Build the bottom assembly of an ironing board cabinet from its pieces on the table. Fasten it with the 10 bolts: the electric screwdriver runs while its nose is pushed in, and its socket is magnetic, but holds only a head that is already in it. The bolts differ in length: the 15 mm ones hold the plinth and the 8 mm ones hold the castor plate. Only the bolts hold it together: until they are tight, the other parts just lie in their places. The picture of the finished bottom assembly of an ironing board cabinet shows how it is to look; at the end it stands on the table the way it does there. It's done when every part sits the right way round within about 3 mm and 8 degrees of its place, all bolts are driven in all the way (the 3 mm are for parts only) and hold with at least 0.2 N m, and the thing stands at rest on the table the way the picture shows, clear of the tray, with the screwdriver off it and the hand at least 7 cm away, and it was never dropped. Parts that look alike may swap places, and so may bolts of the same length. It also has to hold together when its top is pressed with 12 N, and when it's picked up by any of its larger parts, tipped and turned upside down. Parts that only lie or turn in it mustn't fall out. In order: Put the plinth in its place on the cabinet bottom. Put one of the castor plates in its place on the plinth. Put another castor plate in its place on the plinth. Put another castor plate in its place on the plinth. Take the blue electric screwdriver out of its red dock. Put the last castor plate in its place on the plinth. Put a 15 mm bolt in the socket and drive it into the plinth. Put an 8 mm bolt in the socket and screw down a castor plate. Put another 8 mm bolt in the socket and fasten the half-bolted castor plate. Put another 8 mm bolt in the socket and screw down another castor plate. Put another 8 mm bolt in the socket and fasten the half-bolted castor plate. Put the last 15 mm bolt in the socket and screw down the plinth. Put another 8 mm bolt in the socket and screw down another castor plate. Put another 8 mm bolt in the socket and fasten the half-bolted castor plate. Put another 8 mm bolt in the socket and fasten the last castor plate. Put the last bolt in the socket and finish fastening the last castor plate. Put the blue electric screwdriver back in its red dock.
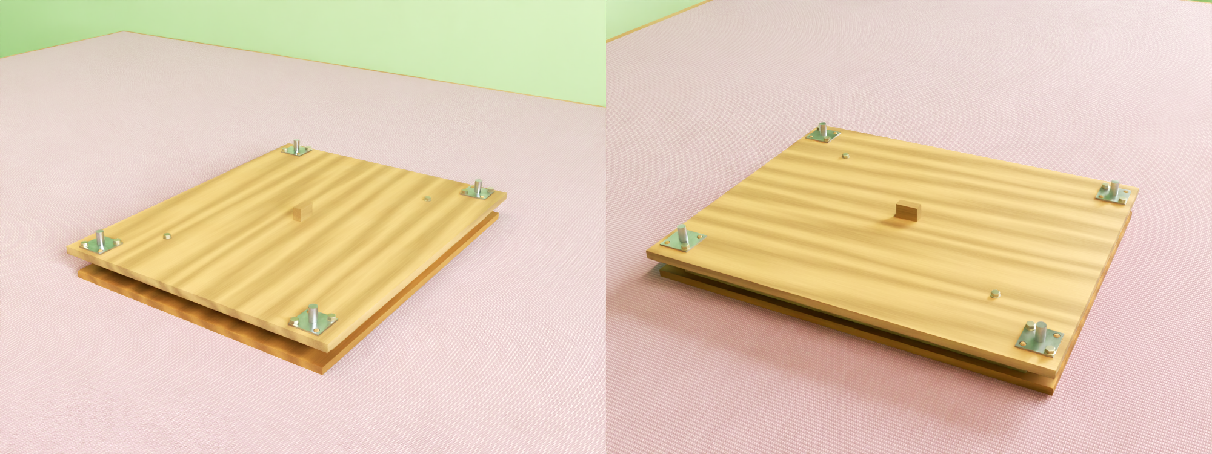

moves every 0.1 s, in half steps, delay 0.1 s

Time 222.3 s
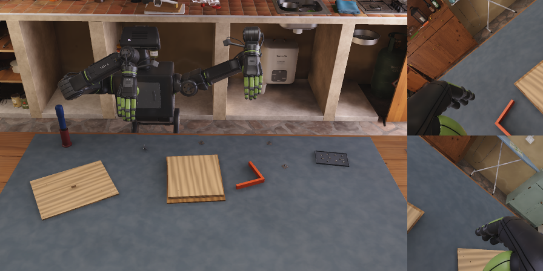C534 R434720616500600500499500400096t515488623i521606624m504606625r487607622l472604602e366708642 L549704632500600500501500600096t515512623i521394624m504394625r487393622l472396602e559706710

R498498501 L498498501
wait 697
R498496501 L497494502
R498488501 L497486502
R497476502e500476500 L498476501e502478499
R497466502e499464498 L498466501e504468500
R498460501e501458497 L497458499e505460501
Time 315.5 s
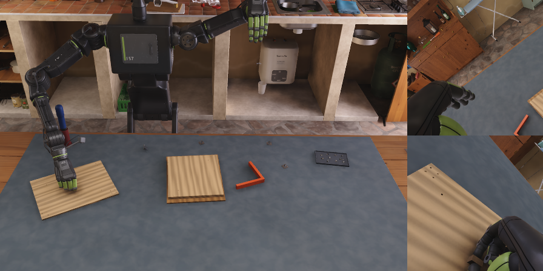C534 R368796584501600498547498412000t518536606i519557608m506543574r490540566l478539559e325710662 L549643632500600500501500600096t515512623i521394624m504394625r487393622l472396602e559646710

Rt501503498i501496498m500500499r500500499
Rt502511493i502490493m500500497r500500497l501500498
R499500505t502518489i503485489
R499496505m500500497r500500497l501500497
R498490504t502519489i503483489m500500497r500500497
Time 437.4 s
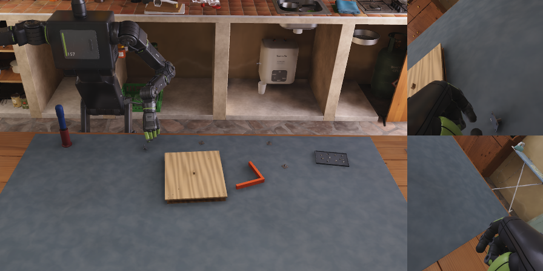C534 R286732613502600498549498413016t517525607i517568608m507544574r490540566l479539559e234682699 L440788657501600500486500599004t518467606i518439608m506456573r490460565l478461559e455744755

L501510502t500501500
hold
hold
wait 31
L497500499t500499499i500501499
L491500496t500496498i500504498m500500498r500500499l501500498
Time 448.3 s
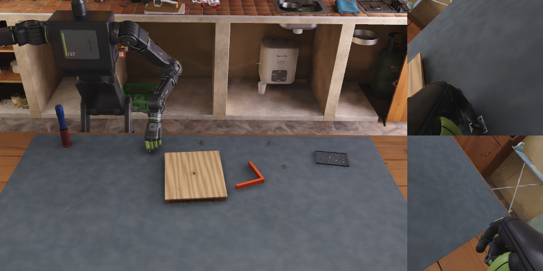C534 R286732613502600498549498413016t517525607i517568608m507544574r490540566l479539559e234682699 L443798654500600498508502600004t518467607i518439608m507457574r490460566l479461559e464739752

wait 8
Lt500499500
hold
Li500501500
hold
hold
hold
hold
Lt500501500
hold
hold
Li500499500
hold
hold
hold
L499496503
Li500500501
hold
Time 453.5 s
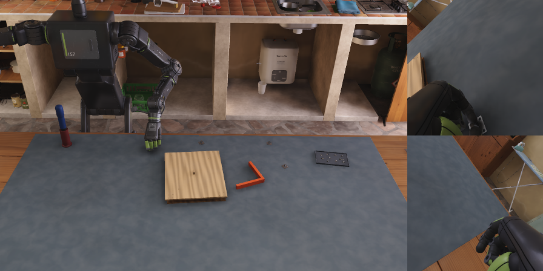C534 R286732613502600498549498413016t517525607i517568608m507544574r490540566l479539559e234682699 L443798654500600498508502600000t518464605i519443607m507457570r490460562l479461556e464739752

Lt500498500i500502500m500500497r500499498l500500498
Lm500500497r500499498l500499498
Lt500498500m500499498
Lt500497499i500502499r499499499
Lr499499499
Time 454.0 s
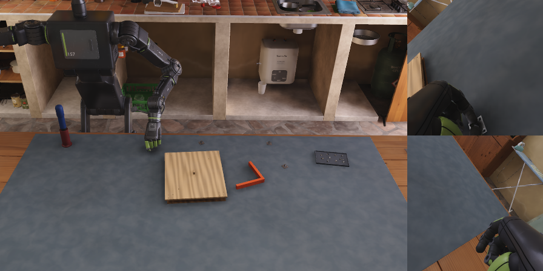C534 R286732613502600498549498413016t517525607i517568608m507544574r490540566l479539559e234682699 L443798654500600498508502600000t518463605i519444607m507456566r491459559l479460553e464739752

hold
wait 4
L500496500
L500492500
L501482502
L501472502
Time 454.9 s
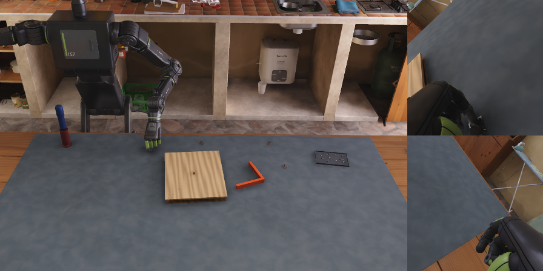C534 R286732613502600498549498413016t517525607i517568608m507544574r490540566l479539559e234682699 L443797654500600498508502600000t517462605i519444607m507456566r490458558l479459553e465739752

L501462502
L501458502
L498464501
L498474501
L501486502
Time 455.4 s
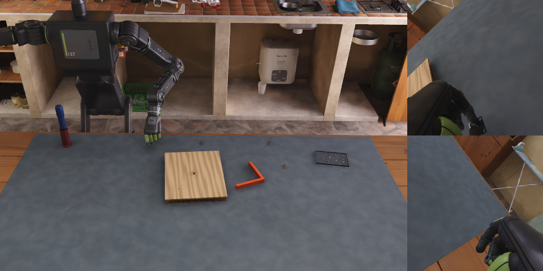C534 R286732613502600498549498413016t517525607i517568608m507544574r490540566l479539559e234682699 L443788654500600498508502600000t517462605i519444607m507456566r490458558l479459553e467737752

hold
hold
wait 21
L502498499500502500500t501498499
L503496498500506500500
L507494493499512498500
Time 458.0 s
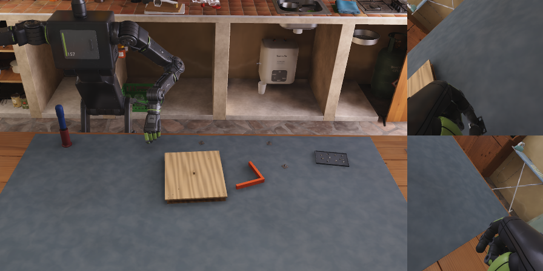C534 R286732613502600498549498413016t517525607i517568608m507544574r490540566l479539559e234682699 L443786654500600498508502600000t517462605i519444607m507456566r490458558l479459553e468736752

L513492490497520499500
L518490484498528501500t500498500
L524488478501536502500
L527486474498544501500
L530486472498546501500i500503499
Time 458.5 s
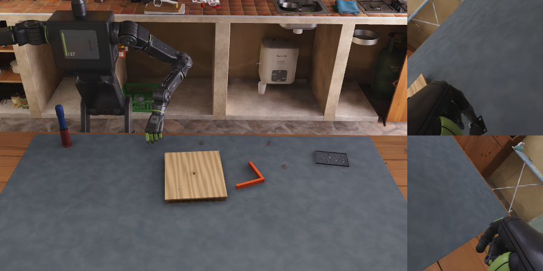C534 R286732613502600498549498413016t517525607i517568608m507544574r490540566l479539559e234682699 L447784650499600498534503594000t518462606i519444607m507456566r490458558l479459553e484721742

L531488470498546501500
L532492469498546501500
L533494470499546503500t501497499
L532494471499548503500
L529496471498550501500
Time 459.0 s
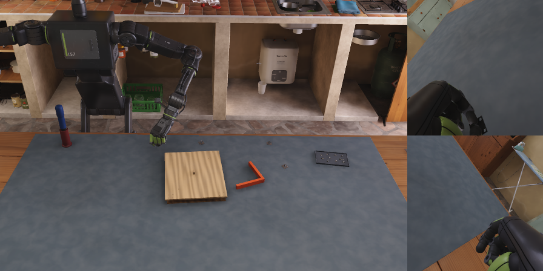C534 R286732613501600498549498413016t517525607i517568608m507544574r490540566l479539559e233682699 L456783641497600498570504571000t518462606i519445607m507456566r490458558l479459553e490714726

L529500471498550501500
L531502470499548503500
L529504471499546503500
L527506472498546501500
L525510475500542500500t500497499
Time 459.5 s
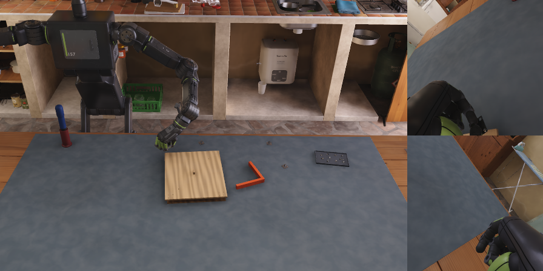C534 R286732613501600498549498413016t517525607i517568608m507544574r490540566l479539559e233682699 L464783633494600499594506533000t518462606i519445607m507456566r490458558l479459553e483723708

L521512480500534500500
L516514488500526500500
L512512493499518498500
L505508497
L500504500
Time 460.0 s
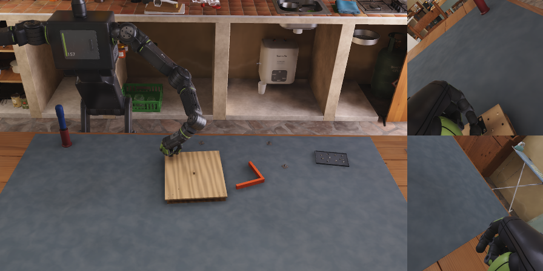C534 R286732613501600498549498413016t517525607i517568608m507544574r490540566l479539559e233682699 L468787628493600500599507508000t518462606i519445607m507456566r490458558l479459553e477724695

L499502503
L501500502500500500500
hold
hold
hold
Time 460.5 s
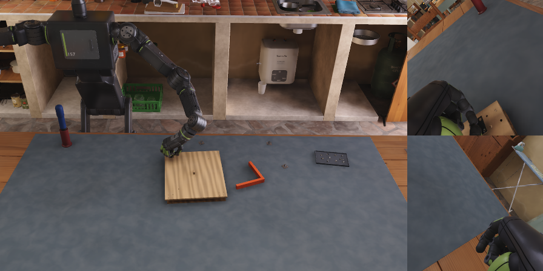C534 R286732613502600498549498413016t517525607i517568608m507544574r490540566l479539559e233682699 L468788628493600500599507508000t518462606i519445607m507456566r490458558l479459553e477724695

hold
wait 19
Lt500497498
hold
hold
L498498504
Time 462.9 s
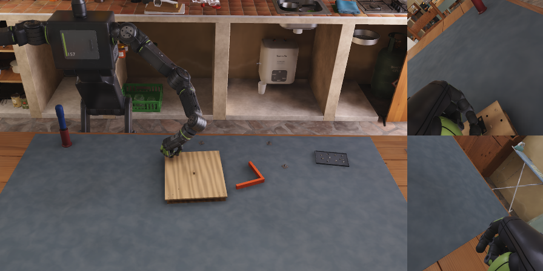C534 R286732613502600498549498413016t517525607i517568608m507544574r490540566l479539559e233682699 L468788628493600500599507508000t518462606i519445607m507456566r490458558l479459553e477724695

L496498509500502500500
L494500518498504501500
L493502523498504501500
L492504526498504501500
L493504523498504501500
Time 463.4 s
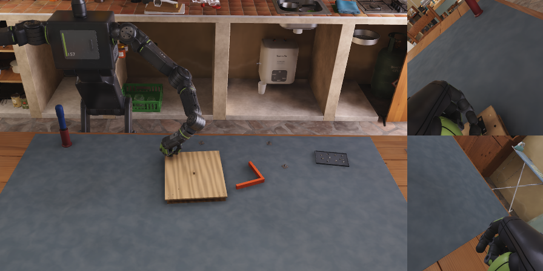C534 R286732613502600498549498413016t517525607i517568608m507544574r490540566l479539559e233682699 L467789631493600499600507506000t518462606i519445607m507456566r490458558l479459553e478724698

L495504515498504501500
L499502505
L498502501
hold
hold
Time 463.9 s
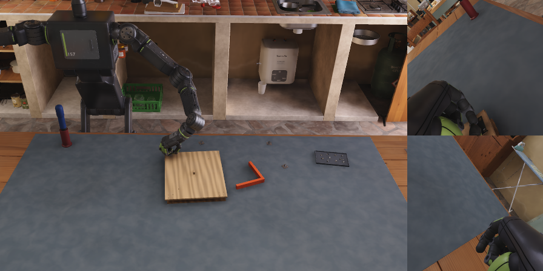C534 R286732613502600498549498413016t517525607i517568608m507544574r490540566l479539559e233682699 L466790634492600499600508503000t518462606i519445607m507456566r490458558l479459553e479725701

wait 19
L501498502500498500500
L502498503498496501500t500498499
L500500504
Li500502499
Lt500499500i500501500
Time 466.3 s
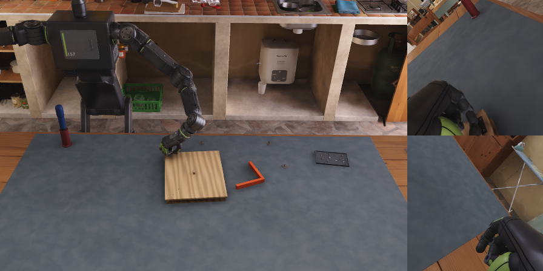C534 R286732613502600498549498413016t517525607i517568608m507544574r490540566l479539559e233682699 L467790634492600498600508505000t517462606i519445607m507456566r490458558l479459553e479725702

L498498501t500502500i500498500
Li500498500
Lt500502500
hold
Lt500502500i499498500m500500503r500501503l500501502
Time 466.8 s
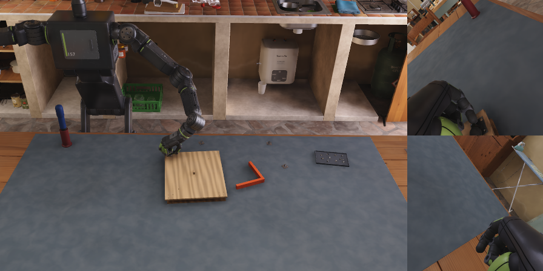C534 R286732613502600498549498413016t517525607i517568608m507544574r490540566l479539559e233682699 L466790634492600498600508505000t517464606i519442608m507456566r490458558l479459553e479725702

L499492503m500501505r500500502l499500503
L500484500t500503500i499496500m499500506r500500502l500500503
L503476493m499500502r500501505l500501504
L506474487t500502501i500498500m500500502
L507480484m500500502r500501504
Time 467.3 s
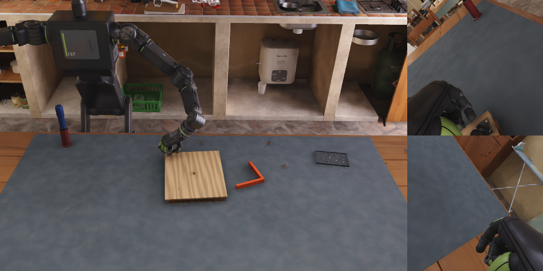C534 R286732613502600498549498413016t517525607i517568608m507544574r490540566l479539559e233682699 L467786632492600498600508505005t517467606i518438608m506456571r490460564l478461559e479724701

L503488489
L501492495m500500502
hold
hold
hold
hold
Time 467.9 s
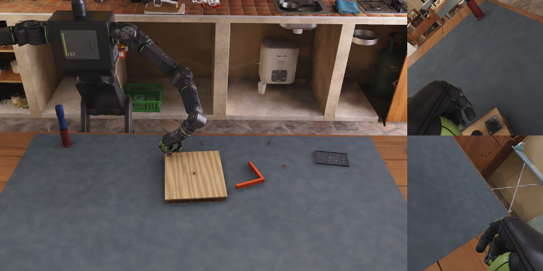C534 R286732613502600498549498413016t517525607i517568608m507544574r490540566l479539559e233682699 L468785630492600498600508505006t517468607i518438608m506457574r490460566l478461559e479723699

hold
hold
hold
L499498503
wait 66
L499494503
L502490503
L509486511500498500500
L520482521502494499500
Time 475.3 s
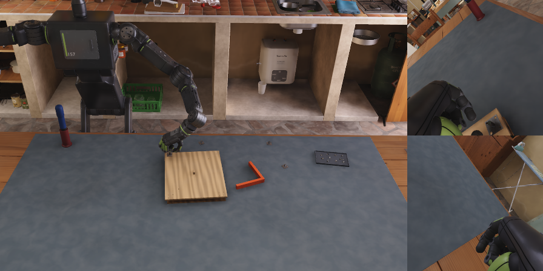C534 R286732613502600498549498413016t517525607i517568608m507544574r490540566l479539559e233682699 L468784631492600498600508505006t517468607i518438608m506457574r490460566l478461559e479723699

L537480534501490497500e523476533
L550482544499488498500
L565486556502484499500
L573492566502482499500
L577496568501480497500
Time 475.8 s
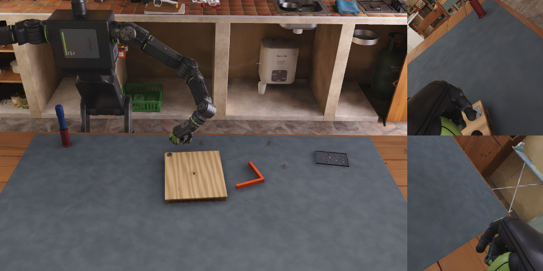C534 R286732613502600498549498413016t517525607i517568608m507544574r490540566l479539559e233681699 L483780644494600498598506518006t517468607i518438608m506457574r490460566l478461559e487715713

L576504566502480496500
L571516562502480496500
L564526559502482496500
L555534551502484499500
L545538538501488497500
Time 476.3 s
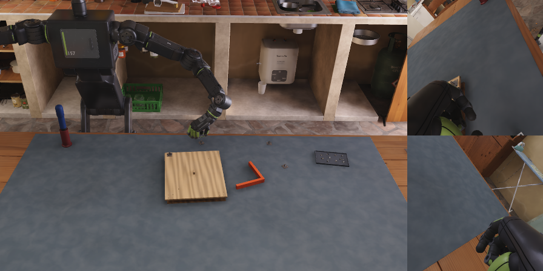C534 R286732613502600498549498413016t517525607i517568608m507544574r490540566l479539559e233681699 L502785659496600499593504536006t517468607i518438608m506457574r490460566l478461559e490712722

L527536526501492497500
L514528515502494499500
L505518509
L500508504
hold
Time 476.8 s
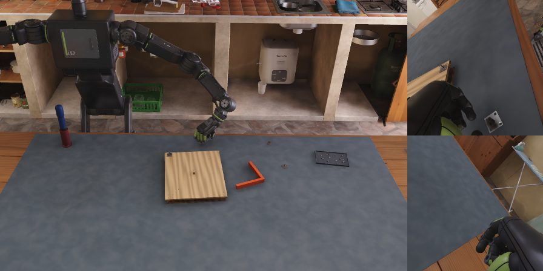C534 R286732613501600498549498413016t517525607i517568608m507544574r490540566l479539559e234681699 L507792663497600499592503540006t517468607i518438608m506457574r490460566l478461559e488715721

L498498501
hold
L498498501
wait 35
L496498505
L493500507e506490513
L488502512i500501500
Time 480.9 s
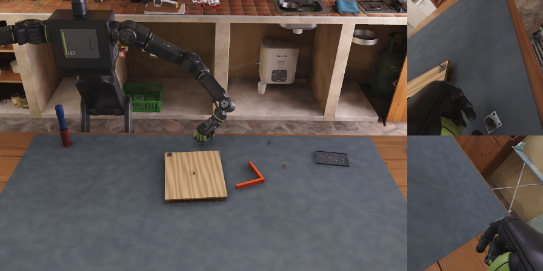C534 R286732613501600498549498413016t517525607i517568608m507544574r490540566l479539559e234682699 L506793663497600499592503540006t517468607i518438608m506457574r490460566l478461559e489715722

L486506516t500499500i500502500
L488508515499498498500t500497499i500502499m500500499r500500499
L491514512i500503499m500500497r500500497l501499498
L494514509t500497499m500500497
L496514505i500502499m500500497r500500497l501500497
